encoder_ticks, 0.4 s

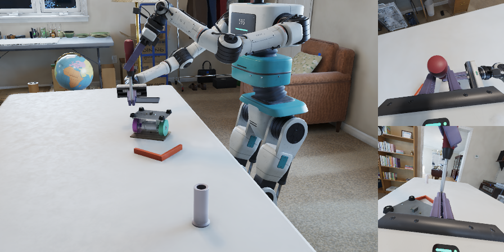R joints 51 17 -52 40 141 -59 77, 642 -7 152, 26 96 -8, 97 -26 0, 3. L joints 79 8 -58 76 46 -89 40, 651 -1 299, 56 -15 -82, -26 -97 0, 30. Torso joints 373. Base. Camera 981 1400 572, -36 -87 -34, -92 39 0
2632,2240,1461,2500,3652,1372,2921,3,2945,2135,1383,2910,2568,1033,2503,30,373,0,0,2048

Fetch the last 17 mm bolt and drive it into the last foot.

2631,2241,1461,2503,3652,1373,2922,4,2941,2138,1383,2915,2566,1035,2503,0,373,0,0,2048
